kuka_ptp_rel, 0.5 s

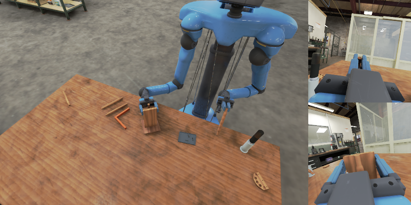R joints 35 2 105 98 -71 -77, 545 -286 937, 76 61 23, 63 -78 0, 86. L joints -45 -35 137 -110 -51 93, 374 134 991, 91 9 41, 11 -99 -3, 13. Torso joints 527. Base. Camera 1079 2 1724, -59 -28 -76, -43 90 -1

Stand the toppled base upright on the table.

R: PTP_REL {A1 -3.64, A2 -5.99, A3 6.21, A4 -3.70, A5 15.06, A6 -1.43}
R: GRIP(76.4)
L: GRIP(0.1)
